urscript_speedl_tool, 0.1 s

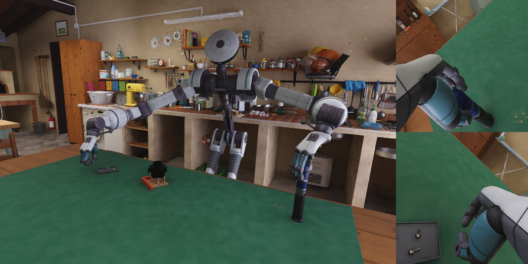R -621 483 1272, 0 100 0, -16 0 -99, 4, tips 24 41 133, 27 76 135, 9 55 93. L 415 333 836, -2 100 2, 75 0 66, 44, tips 22 -27 153, 34 -90 155, 9 -91 154. Base. Camera 531, 1 21 98, 100 -2 0

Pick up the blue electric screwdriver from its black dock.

speedl(in_tool([0.000, 0.000, 0.000, 0.00, 0.00, 0.00]), a=5) # right
rq_move(246) # right
set_thumb([0.000, 0.000, 0.000]) # right
set_index([0.000, 0.000, 0.000]) # right
set_middle([0.000, 0.000, 0.000]) # right
speedl(in_tool([-0.001, -0.002, 0.091, 0.00, 0.00, 0.00]), a=5) # left
rq_move(180) # left
set_thumb([0.006, -0.067, -0.012]) # left
set_index([-0.009, 0.047, -0.010]) # left
set_middle([0.000, 0.038, -0.010]) # left
set_base([0.000, 0.000, 0.00])
